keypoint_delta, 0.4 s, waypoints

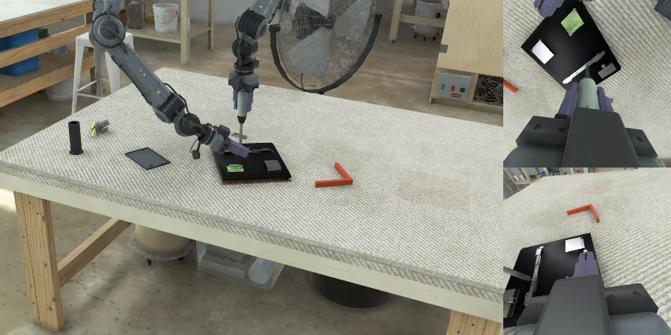R 21 796 1689, 88 46 13, 14 0 -99, 2. L 8 702 1852, 1 100 0, -80 1 59, 35. Base. Camera 1663, 3 45 89, 100 -6 0

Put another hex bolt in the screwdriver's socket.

R500500500501500495500500504 L502467499525500480470501521 B500500500
